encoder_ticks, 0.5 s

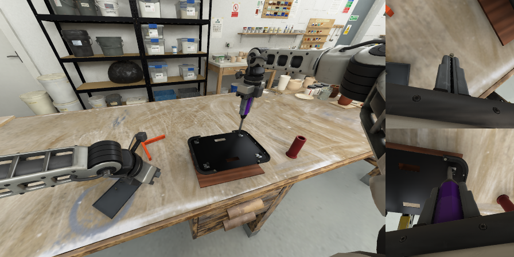R joints 116 48 -124 59 -68 87 -10, 533 -424 212, 0 1 -100, 26 -97 -1, 29. L joints 86 30 -101 111 -116 52 40, 438 -8 87, 30 -42 -86, -77 -64 4, 2. Torso joints 352. Base. Head -20 35. Camera 122 -30 483, 77 -28 -57, -34 -94 0
3366,2599,639,2720,1272,3039,1935,29,3026,2393,897,3313,729,2642,2505,2,352,0,0,2048,1819,2447

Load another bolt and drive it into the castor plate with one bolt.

3362,2599,638,2721,1272,3035,1935,0,3019,2409,899,3311,824,2526,2221,0,352,0,0,2048,1820,2447
